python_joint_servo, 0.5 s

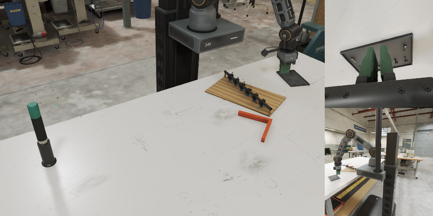R joints -23 47 105 11 24 -50, 471 194 47, 3 10 -99, -89 45 2, 9. Torso joints 525. Base. Camera 1317 -970 732, -71 41 -57, 50 86 -1
arm.servo_j([-0.409, 0.822, 1.838, 0.189, 0.422, -0.869])
arm.gripper.move(0.009)
torso.move(0.525)
base.move(0.000, 0.000, 0.000)

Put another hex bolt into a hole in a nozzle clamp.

arm.servo_j([-0.388, 0.811, 1.952, 1.101, 0.390, -1.730])
arm.gripper.move(0.010)
